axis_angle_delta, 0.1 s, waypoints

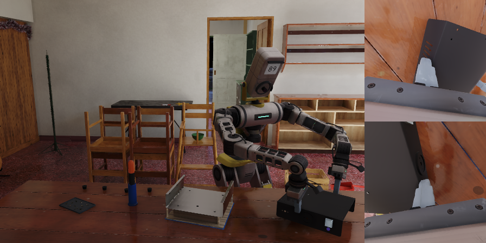R 563 -196 93, -10 20 -97, 41 -88 -22, 0. L 529 76 89, 18 -35 -92, 40 -83 39, 0. Base. Camera 1379 -1123 702, -87 44 -21, 45 89 -1

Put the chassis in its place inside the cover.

right position: -1.5 2.9 5.2; rotation: 0.80 0.07 0.60 2.2
left position: 0.2 0.5 5.3; rotation: -0.83 -0.41 -0.37 1.8; gripper: 0.0
base: 0.0 0.0 0.0
